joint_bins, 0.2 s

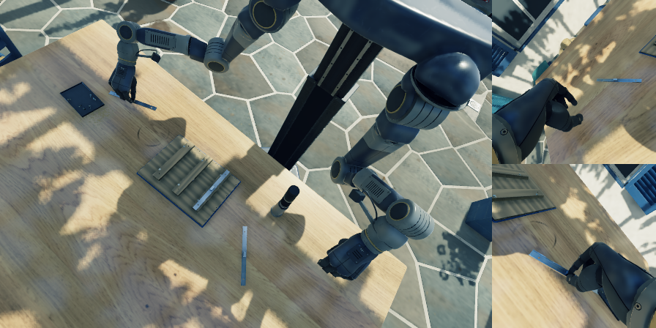R joints 80 34 -26 58 52 -83 -82, 361 -559 66, 1 1 -100, 93 36 1, 0, tips 15 37 124, 16 55 126, 7 44 66, -10 42 59, -21 40 54. L joints 32 12 1 121 25 -103 -31, 398 308 234, 0 0 -100, -98 18 0, 11, tips 15 -29 125, 15 -65 125, 7 -44 74, -10 -41 66, -21 -39 59. Torso joints 659. Base. Camera 658 90 907, -42 -16 -89, -63 76 17

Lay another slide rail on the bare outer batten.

122 104 119 165 104 157 195 0 128 128 128 128 128 128 128 128 128 128 128 128 128 128 128 128 128 128 128 128 128 128 29 128 128 128 128 128 128 128 128 128 128 128 128 128 128 128 128 128 128 128
